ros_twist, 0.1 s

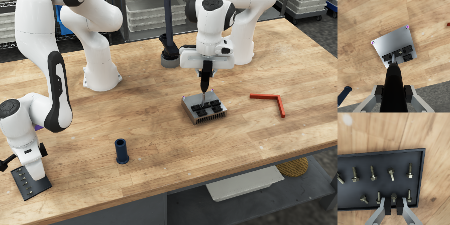R 500 -670 15, 0 0 -100, -97 -26 0, 9. L 411 9 210, 0 0 -100, 34 94 0, 33. Camera 1307 -427 917, -70 22 -68, 30 95 0

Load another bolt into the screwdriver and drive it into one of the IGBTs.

right_twist: {linear: {x: 0.000, y: 0.000, z: 0.000}, angular: {x: 0.00, y: 0.00, z: 0.00}}
right_gripper: {position: 0.009}
left_twist: {linear: {x: 0.000, y: 0.000, z: 0.000}, angular: {x: 0.00, y: 0.00, z: 0.00}}
left_gripper: {position: 0.000}
